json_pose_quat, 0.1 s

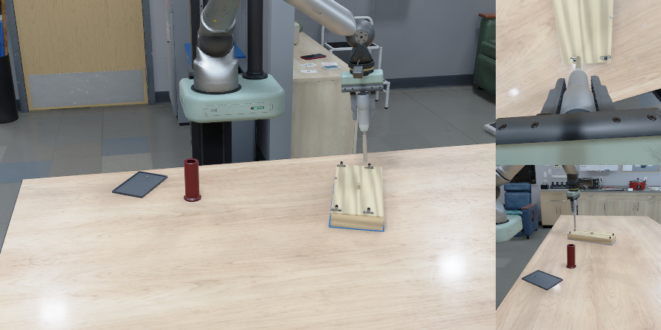R 446 352 204, 3 10 -99, -35 -93 -11, 35. Base. Camera 2039 -276 771, -90 17 -39, 19 98 0
{"arm": {"position": [0.446, 0.352, 0.204], "rotation": [0.053, -0.982, 0.180, -0.008], "gripper": 0.035}, "base": [0.000, 0.000, 0.000]}

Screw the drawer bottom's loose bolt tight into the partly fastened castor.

{"arm": {"position": [0.439, 0.355, 0.200], "gripper": 0.025}}
